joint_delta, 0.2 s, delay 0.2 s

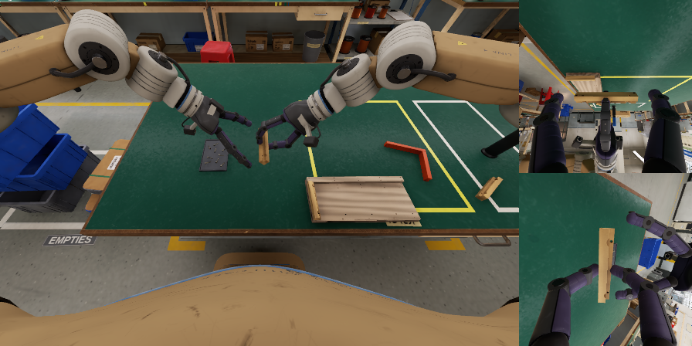R joints 97 29 -92 98 -46 17 75, 420 -15 159, 0 70 -71, -2 71 70, 14, tips 0 -16 145, 0 14 145. L joints 94 32 -85 99 -54 16 -14, 420 33 167, 0 -69 -73, 100 3 -3, 126, tips 0 74 146, 0 -74 147. Torso joints 412. Base. Head 0 57. Camera 101 0 507, 54 0 -84, 0 -100 0

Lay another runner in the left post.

R546526468532478521340486t500507497i500488496 L573532497524354527661500i500501500 B500500500
